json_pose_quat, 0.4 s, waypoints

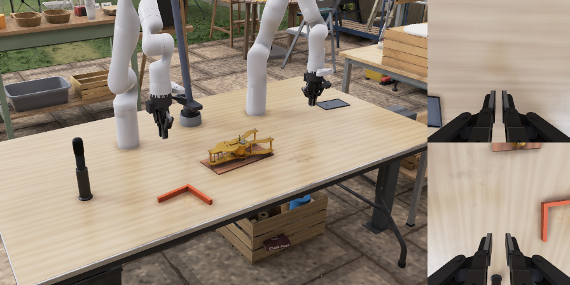R 372 -311 180, 0 0 -100, 100 1 0, 19. L 270 492 98, 0 -1 -100, 0 -100 1, 9. Camera 1775 -953 876, -77 47 -44, 52 85 -1
{"right": {"position": [0.372, -0.311, 0.180], "rotation": [0.000, -0.705, -0.709, 0.000], "gripper": 0.019}, "left": {"position": [0.270, 0.492, 0.098], "rotation": [0.003, 1.000, 0.001, 0.001], "gripper": 0.009}}

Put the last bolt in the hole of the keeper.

{"left": {"position": [0.243, 0.572, 0.094], "rotation": [0.001, 0.970, 0.242, -0.001]}}
